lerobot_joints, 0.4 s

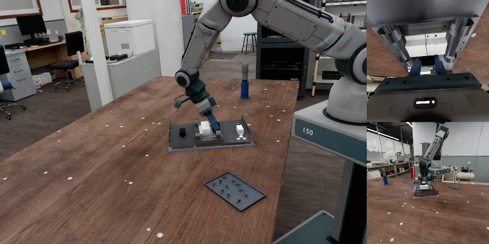R joints 35 55 -30 98 15 56 -39, 272 -396 47, -37 22 -90, -51 -86 0, 33. Torso joints 523. Base. Camera 864 394 497, -45 -80 -40, -85 52 -7
{"j1.pos": 34.9, "j2.pos": 54.8, "j3.pos": -30.1, "j4.pos": 98.1, "j5.pos": 15.2, "j6.pos": 55.8, "j7.pos": -39.1, "grip.pos": 30, "t1.pos": 522.7, "forward.pos": 0.0, "left.pos": 0.0, "turn_left.pos": 0.0}

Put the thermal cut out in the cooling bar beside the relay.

{"j1.pos": 34.9, "j2.pos": 54.9, "j3.pos": -30.1, "j4.pos": 97.7, "j5.pos": 15.2, "j6.pos": 56.0, "j7.pos": -39.0, "grip.pos": 25, "t1.pos": 522.8, "forward.pos": 0.0, "left.pos": 0.0, "turn_left.pos": 0.0}
